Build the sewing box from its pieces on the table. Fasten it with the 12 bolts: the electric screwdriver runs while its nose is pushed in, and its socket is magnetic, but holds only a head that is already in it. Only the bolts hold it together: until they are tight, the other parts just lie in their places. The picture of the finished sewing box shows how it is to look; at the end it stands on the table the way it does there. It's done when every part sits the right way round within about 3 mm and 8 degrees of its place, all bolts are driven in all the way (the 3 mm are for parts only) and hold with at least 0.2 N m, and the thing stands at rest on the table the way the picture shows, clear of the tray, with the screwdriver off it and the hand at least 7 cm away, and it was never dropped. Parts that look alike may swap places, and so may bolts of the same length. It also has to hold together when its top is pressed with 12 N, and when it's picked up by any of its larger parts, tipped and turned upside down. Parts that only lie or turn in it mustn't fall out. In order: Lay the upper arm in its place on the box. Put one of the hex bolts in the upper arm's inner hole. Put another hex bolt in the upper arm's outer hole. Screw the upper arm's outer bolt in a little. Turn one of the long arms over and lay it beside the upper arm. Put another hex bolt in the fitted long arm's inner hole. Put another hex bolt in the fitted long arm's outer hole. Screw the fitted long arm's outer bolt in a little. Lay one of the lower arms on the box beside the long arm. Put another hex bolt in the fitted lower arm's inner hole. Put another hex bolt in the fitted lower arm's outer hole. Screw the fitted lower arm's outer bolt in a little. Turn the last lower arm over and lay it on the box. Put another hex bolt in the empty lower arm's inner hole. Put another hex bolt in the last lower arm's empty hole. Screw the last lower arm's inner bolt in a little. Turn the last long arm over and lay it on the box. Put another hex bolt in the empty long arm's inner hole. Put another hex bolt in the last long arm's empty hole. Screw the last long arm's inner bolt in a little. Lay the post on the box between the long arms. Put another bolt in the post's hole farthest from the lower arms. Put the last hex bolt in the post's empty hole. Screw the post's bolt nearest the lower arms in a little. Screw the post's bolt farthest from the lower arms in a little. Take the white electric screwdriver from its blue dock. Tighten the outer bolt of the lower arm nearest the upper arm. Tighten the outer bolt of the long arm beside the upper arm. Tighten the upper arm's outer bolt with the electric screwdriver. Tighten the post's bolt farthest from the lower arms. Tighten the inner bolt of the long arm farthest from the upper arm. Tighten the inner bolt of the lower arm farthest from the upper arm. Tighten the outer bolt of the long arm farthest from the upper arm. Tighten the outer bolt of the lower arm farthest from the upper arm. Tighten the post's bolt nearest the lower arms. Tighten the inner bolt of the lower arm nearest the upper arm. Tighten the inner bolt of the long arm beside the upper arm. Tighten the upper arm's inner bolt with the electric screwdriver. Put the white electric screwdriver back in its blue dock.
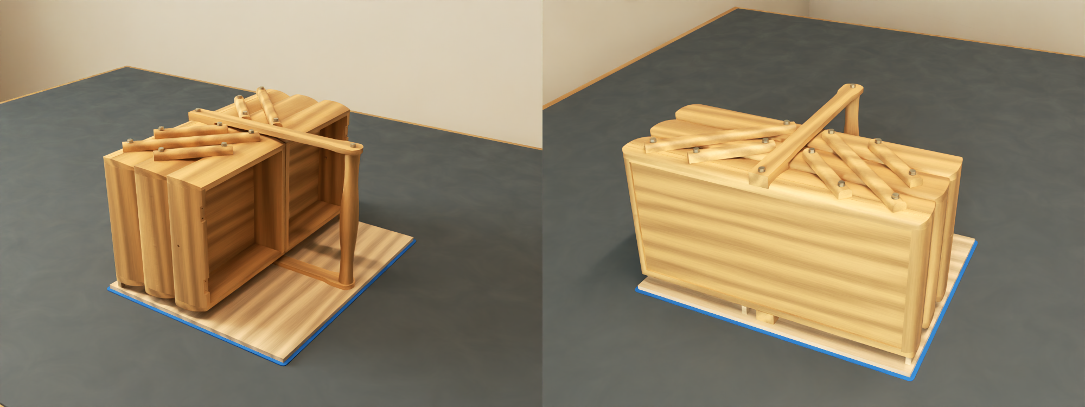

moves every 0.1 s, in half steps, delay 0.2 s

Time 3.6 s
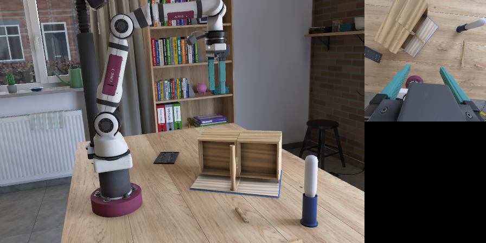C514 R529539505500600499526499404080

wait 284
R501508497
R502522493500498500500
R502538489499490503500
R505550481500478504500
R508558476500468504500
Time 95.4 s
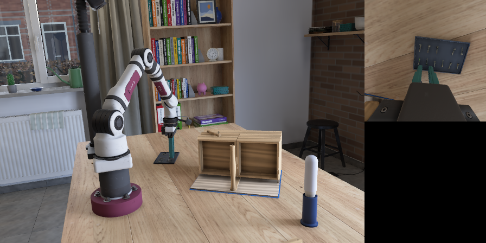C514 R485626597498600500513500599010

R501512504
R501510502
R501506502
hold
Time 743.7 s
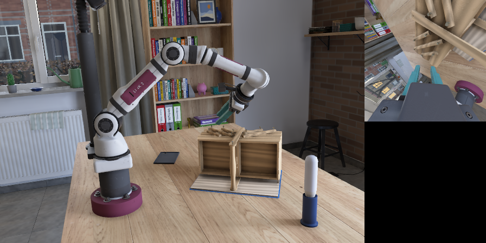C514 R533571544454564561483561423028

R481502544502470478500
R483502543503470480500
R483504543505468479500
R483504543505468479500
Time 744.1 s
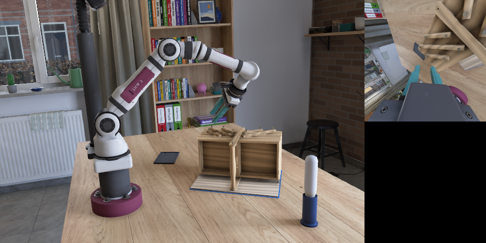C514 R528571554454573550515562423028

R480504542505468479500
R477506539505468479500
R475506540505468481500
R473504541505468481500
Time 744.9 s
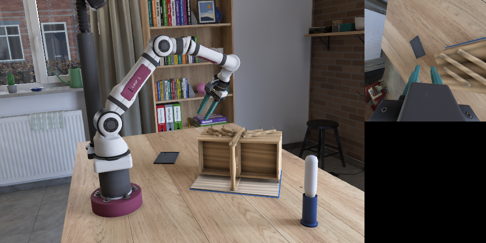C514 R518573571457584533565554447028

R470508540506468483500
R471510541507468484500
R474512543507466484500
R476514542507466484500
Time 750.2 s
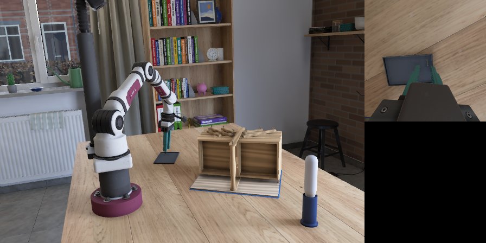C514 R477625621490599504530499595023

R505514507497496486500
R502510506498498490500
R501506502
R499504496
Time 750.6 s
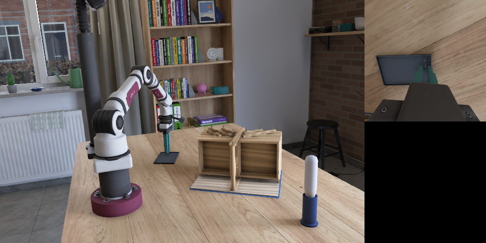C514 R478628623499600501527500596012

R498500490
R497498488
R497498488
R498500490
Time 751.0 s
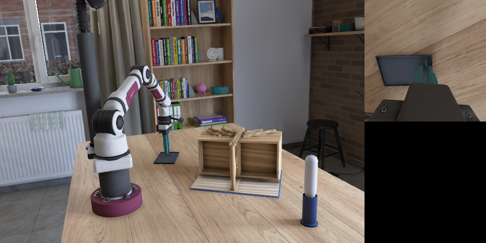C514 R478629622501600500527499596012

R498500494
R500494500
R499488503500500504506
R496486501504500516500
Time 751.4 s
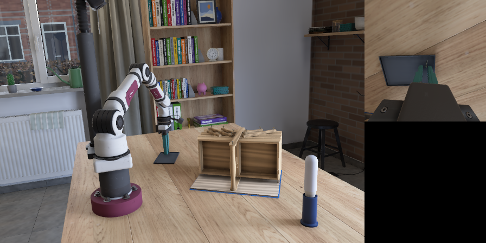C514 R477629620501600501527499596012

R496486501507500523500
R499488503505500517500
R501490504
hold
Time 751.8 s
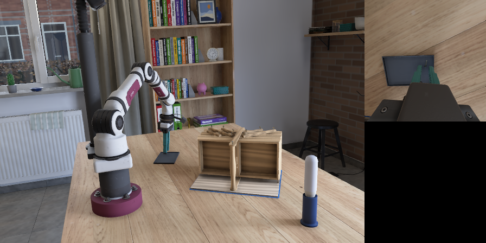C514 R477626620490599503527500596018

hold
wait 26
R500502500500500500492
R501512497500506500500
R500522496500512500500
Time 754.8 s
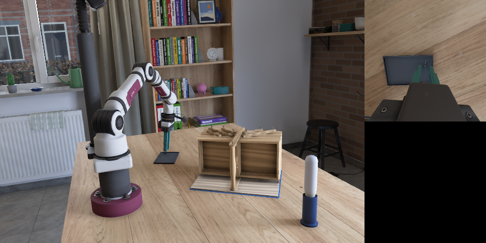C514 R477625621488599504527500596018

R500522496500514500500
R501516497500512500500
R502512499
R502508499
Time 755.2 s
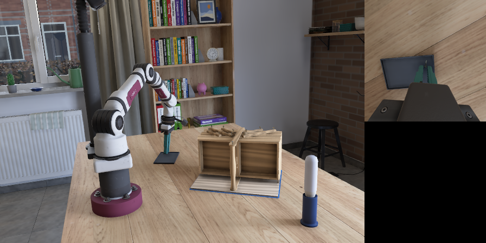C514 R477628620489599504534500594010

hold
R500502500500502500490
hold
R500502500500500500500
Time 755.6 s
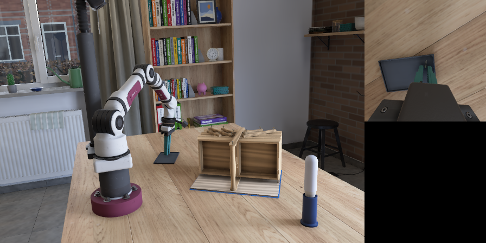C514 R477630620489599505536500593010

hold
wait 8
R499498498
R499480498499500498500
R500454500500498496500
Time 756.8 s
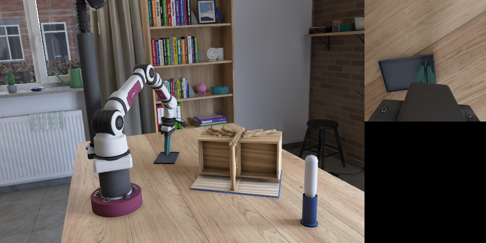C514 R477630620489599505537499593006

R506428498500494489500
R513410495500492485500
R525402488498494477500
R538402477496498474500
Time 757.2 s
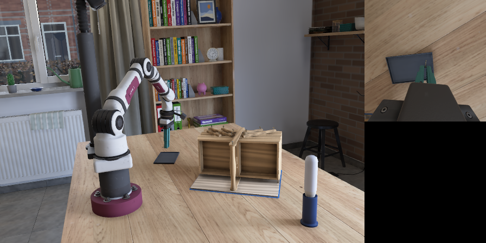C514 R478621620493600506535497594006

R551410465493500471500
R562420456488504468500
R571430451485508467500
R577438449484510465500
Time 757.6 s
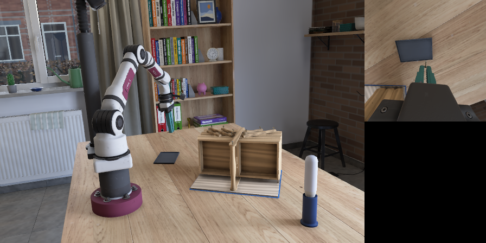C514 R487599614513599503532493595006

R578446446482512466500
R576454447482514466500
R572464444481514467500
R571470440481516467500
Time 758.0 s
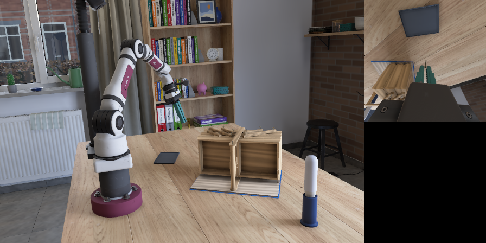C514 R502586603535593491537495593006

R573474439481516467500
R572476437479516468500
R571478436479516468500
R569482434479514469500
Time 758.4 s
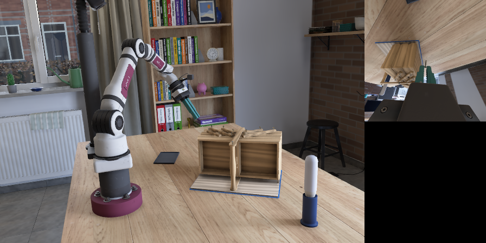C514 R518580591553581475546497589006

R567484435479514469500
R564486434477514468500
R563488435477514468500
R559492436476512471500
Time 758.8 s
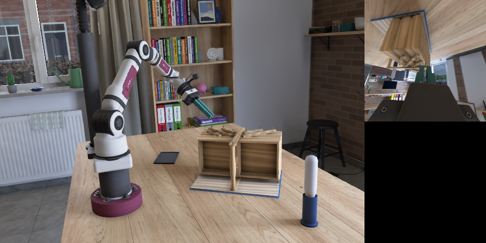C514 R532576577565564459555498584006

R556494440476510471500
R551496444476508471500
R540502450477506475500
R530508460481502479500
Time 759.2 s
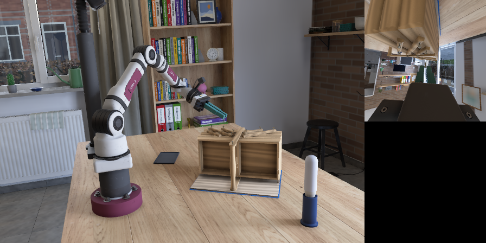C514 R544575564572541444561500579006

R520512475487500488500
R514514486493500494500
R506510493497500497500
hold
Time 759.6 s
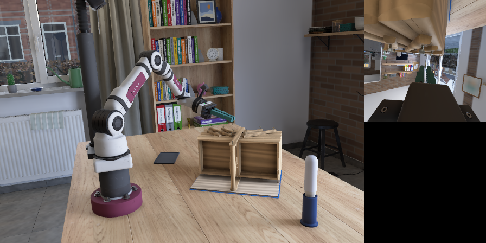C514 R550576557575525439562501578006

hold
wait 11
R506500504
R518502512
R528504517
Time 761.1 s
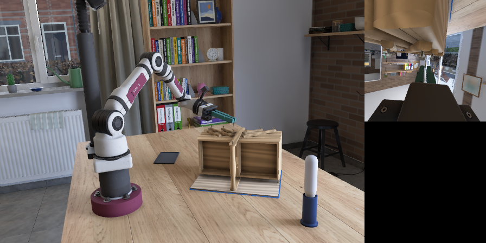C514 R550577557576524439562501578006

R531506520
R529506519
R523504515
R516504509
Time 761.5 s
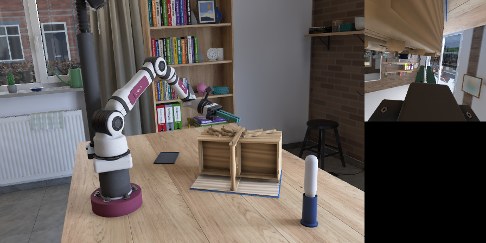C514 R556578560575524438563502578006

R511508506
R508510503
R503510503
R503506501
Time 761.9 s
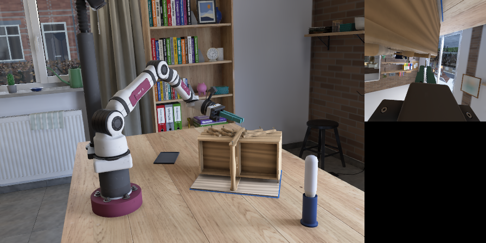C514 R559579562575524439563502578006

hold
R502502499
R500504500
R500504500
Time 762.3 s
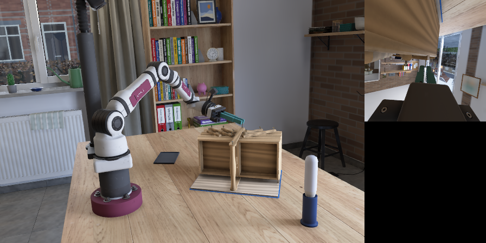C514 R560580562576524439562501578006

R500506500
R500508500
hold
R500508500
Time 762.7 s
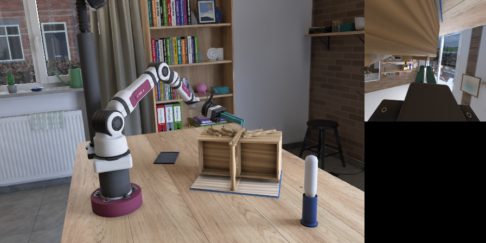C514 R560581562576523439562501578006

hold
hold
hold
hold
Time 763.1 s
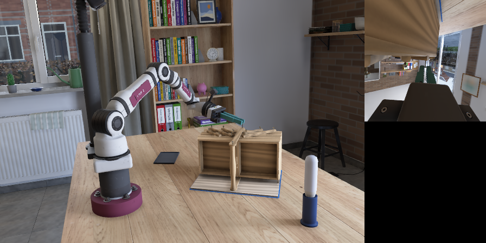C514 R560581562576523439562501578006

R497504499
R496502500
R496502500
hold
R499502498
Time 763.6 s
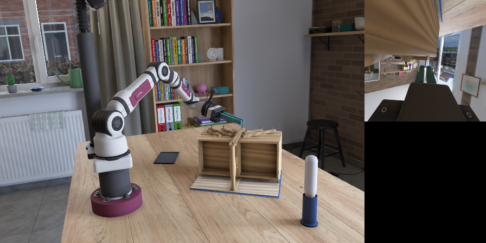C514 R559581562576524439562501578006

R502500499
R504498500
hold
hold
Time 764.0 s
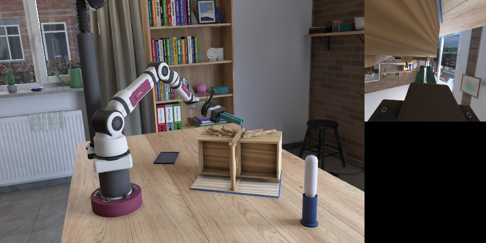C514 R559581562576524439562502578006

hold
R501500502
R499500503
R496500501
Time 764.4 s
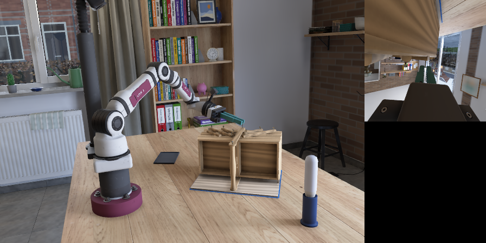C514 R560581562576524439562501578006

hold
R499500498
hold
R501504497
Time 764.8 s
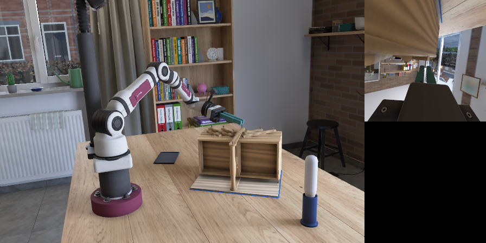C514 R559581563576524439562501578006

R502504499
hold
hold
hold
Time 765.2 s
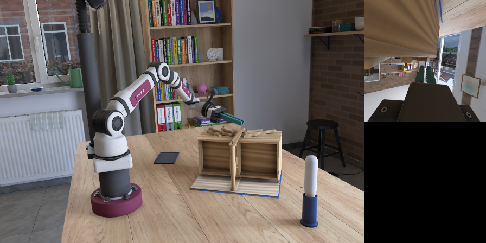C514 R560581562576524439562501578006

hold
hold
R500502500
R498506501
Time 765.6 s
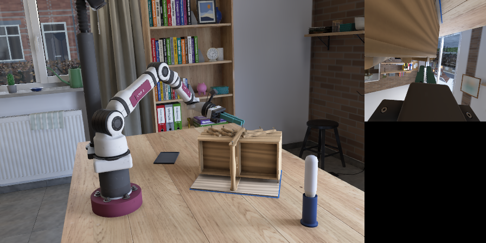C514 R560581562576524439562501578006

R498508501
R500508500
R500506500
R500506500
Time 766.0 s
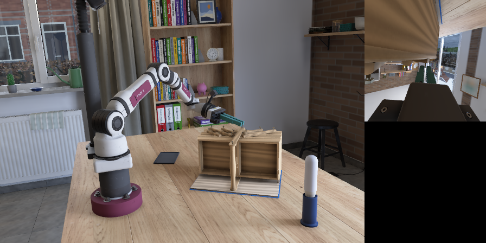C514 R559583562576524439562501578006

R497504499
R499502496
R499502498
R500502500
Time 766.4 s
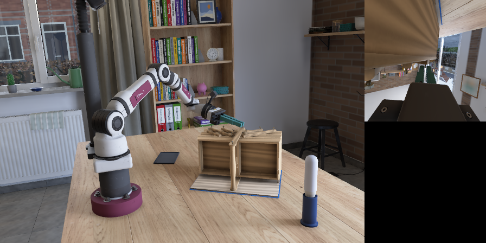C514 R559583562576524439562501578006

R501502502
R502502499
R500502500
R498500501
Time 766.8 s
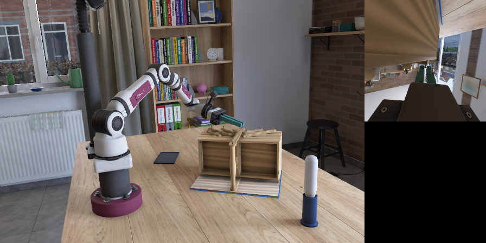C514 R559583562575524439563502578006

hold
R500502500
hold
R498504501
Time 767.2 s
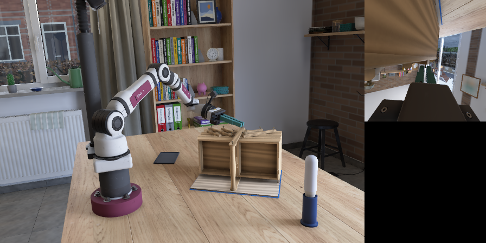C514 R559583562576524439562501578006

hold
hold
hold
hold
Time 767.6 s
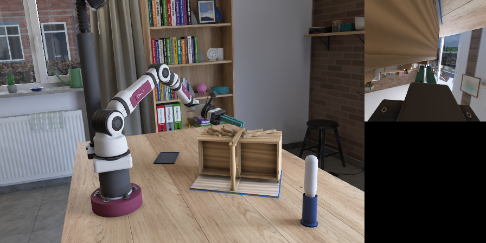C514 R559583562576523439562501578006

hold
hold
hold
hold
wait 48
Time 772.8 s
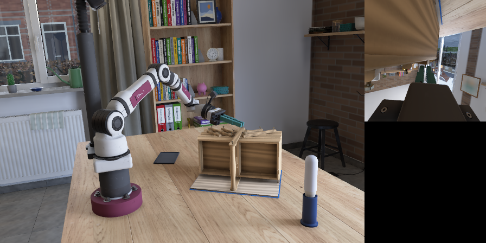C514 R559583562576523439562501578006

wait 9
R498504501501500502514
R498502501501500502506
hold
hold
R501498502
R501496502
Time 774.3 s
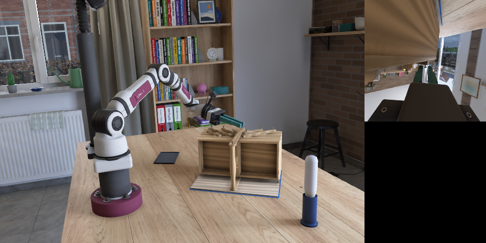C514 R559584562576524439562502578012

R500490500501502502500
R498480501501502504500
R500476500505506507500
R499482498508510514500
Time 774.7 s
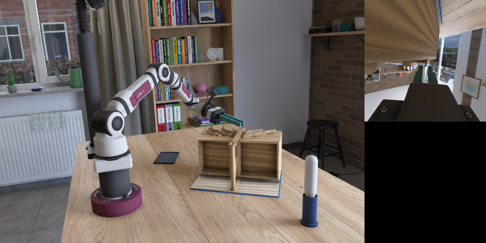C514 R559582563575525439563502578012

R499492498513512523500
R499496498517512528500
R500496500518512529514
R500496500518508529500
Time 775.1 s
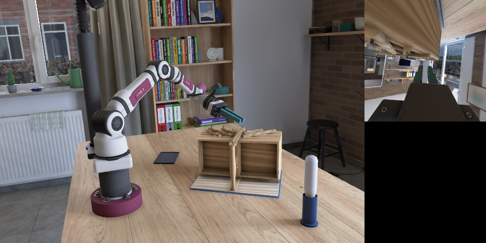C514 R559579562566538436568505573012

R501498502518506529500
R502498499518504529500
R500500500520500529500
R500498500520498529500
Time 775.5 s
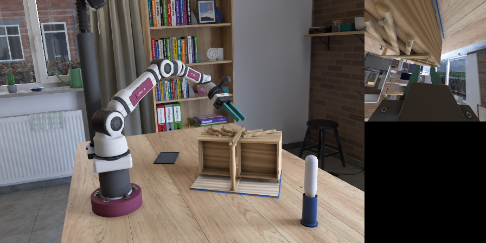C514 R559578563551560439571511570026

R501498502520496529500
R501500502522496528500
R500500500524494527500
R500500500524492527500
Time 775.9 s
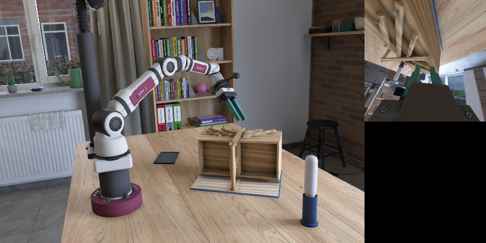C514 R559578563538577449567515573026

R500500500524490527500
R500500500523488525500
R500500500524488523500
R501502502524486523500
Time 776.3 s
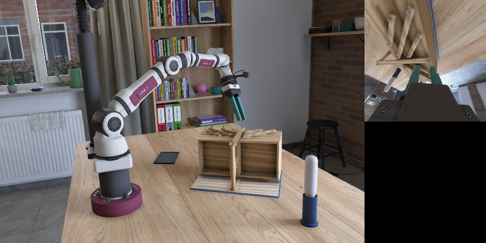C514 R559578563523591466559515579026

R501502502525486520500
R500502500525486520500
R502500499524486518500
R502502499523488515500
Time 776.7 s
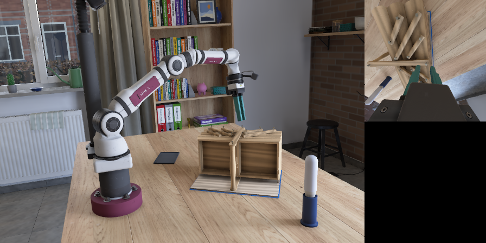C514 R558579563511598484549509587026

R500504500517490511500
R500510500511494506500
R498512501
R500508500503500501500
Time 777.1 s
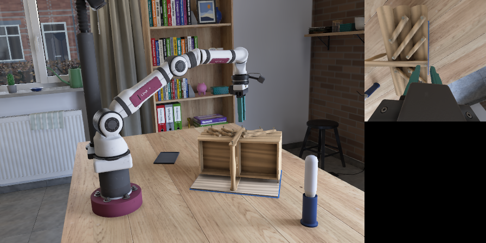C514 R559579563502600498541501591026

R500502500
hold
hold
hold
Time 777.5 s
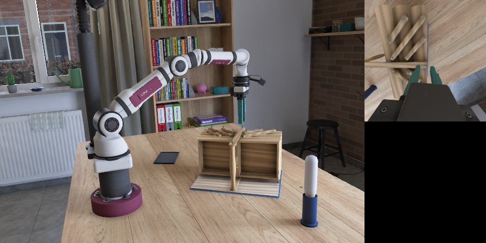C514 R559581563500600501540499591026

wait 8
R500500500500498500489
R500506500
R502514499500496500500
R502516499
R502514499500498500500
R502512499500498500500
